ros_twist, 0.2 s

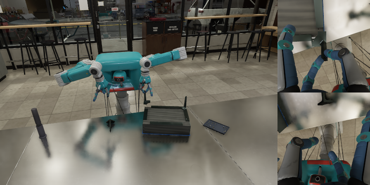R 419 -122 226, -21 19 -96, -84 -53 8, 34, tips 0 -23 123, 94 0 110, 0 24 123, -95 0 110. L 392 161 202, 7 -4 -100, 47 -88 6, 2, tips 0 10 121, 75 0 122, 0 -6 119, -75 0 122. Base. Camera 1565 -39 793, -89 12 -45, 14 99 -3

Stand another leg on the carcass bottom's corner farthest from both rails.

right_twist: {linear: {x: 0.000, y: 0.000, z: 0.000}, angular: {x: 0.00, y: 0.00, z: 0.00}}
right_gripper: {position: 0.034}
right_thumb: {thumb_x: 0.000, thumb_y: 0.000, thumb_z: 0.000}
right_index: {index_x: 0.000, index_y: 0.000, index_z: 0.000}
right_middle: {middle_x: 0.000, middle_y: 0.000, middle_z: 0.000}
right_ring: {ring_x: 0.000, ring_y: 0.000, ring_z: 0.000}
left_twist: {linear: {x: -0.007, y: 0.018, z: -0.030}, angular: {x: 0.00, y: 0.00, z: 0.00}}
left_gripper: {position: 0.000}
left_thumb: {thumb_x: 0.000, thumb_y: 0.000, thumb_z: 0.000}
left_index: {index_x: 0.000, index_y: 0.000, index_z: 0.000}
left_middle: {middle_x: 0.000, middle_y: 0.000, middle_z: 0.000}
left_ring: {ring_x: 0.000, ring_y: 0.000, ring_z: 0.000}
cmd_vel: {linear: {x: 0.000, y: 0.000}, angular: {z: 0.00}}
